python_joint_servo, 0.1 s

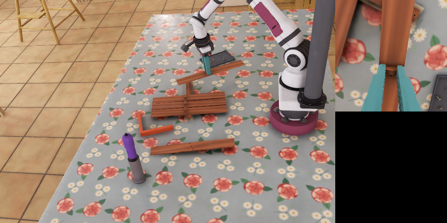R joints 30 40 98 -20 52 111, 352 -225 72, -7 -4 -100, 49 -87 0, 17. Camera 111 1071 959, 26 -73 -64, -97 -22 -14
arm.servo_j([0.525, 0.697, 1.703, -0.348, 0.912, 1.937])
arm.gripper.move(0.017)

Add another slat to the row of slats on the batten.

arm.servo_j([0.412, 0.752, 1.591, -0.326, 0.996, 2.145])
arm.gripper.move(0.000)
